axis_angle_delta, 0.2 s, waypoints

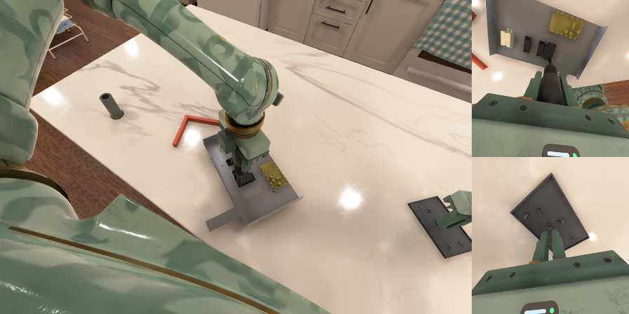R 516 -375 36, -8 -3 -100, 30 -95 0, 9. L 357 142 180, 0 1 -100, -52 -85 -1, 34. Base. Head 28 58. Camera 127 32 600, 47 25 -85, 47 -88 0

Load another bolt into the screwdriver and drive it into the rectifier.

right position: 0.0 0.0 0.0; rotation: 0.95 0.23 0.20 0.1; gripper: 0.9
left position: 0.0 0.0 -0.3; rotation: -0.85 0.23 0.48 0.1; gripper: 2.5
base: 0.0 0.0 0.0
head: -0.1 0.0
